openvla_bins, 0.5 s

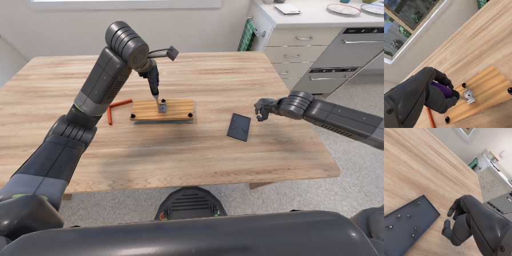R 316 -56 626, -1 53 85, 5 -85 53, 1, tips 18 35 107, 18 59 107, 6 43 74, -10 40 66, -22 39 59. L -152 -173 524, -5 55 83, 8 83 -55, 20, tips 19 -24 124, 24 -58 125, 6 -61 125, -10 -43 56, -22 -42 51. Base. Head -3 53. Camera 556, 0 -53 -85

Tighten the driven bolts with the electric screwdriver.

128 128 128 128 128 128 2 128 128 128 128 128 128 128 128 128 128 128 128 128 128 128 128 128 128 128 128 128 14 128 128 128 128 128 128 128 128 128 128 128 128 128 128 128 128 128 128 128 128
